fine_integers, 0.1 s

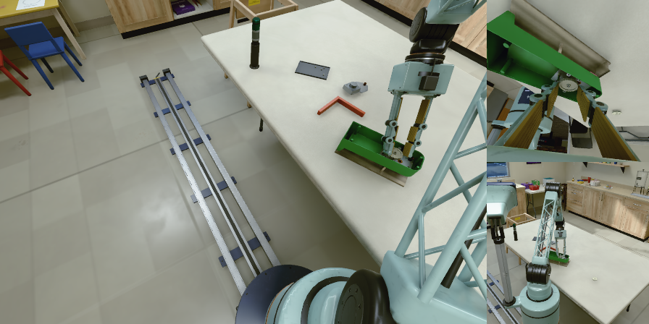R 497 -252 97, -65 6 -76, -9 -100 1, 45. Base. Head 2 57. Camera 50 213 664, 55 2 -84, 4 -100 0
49710,-25156,9748,-29180,1417,10802,4493,0,0,0,435,9886

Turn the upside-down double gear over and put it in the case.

49711,-25213,9704,-29163,1391,10735,3970,-2,-1,0,430,9885
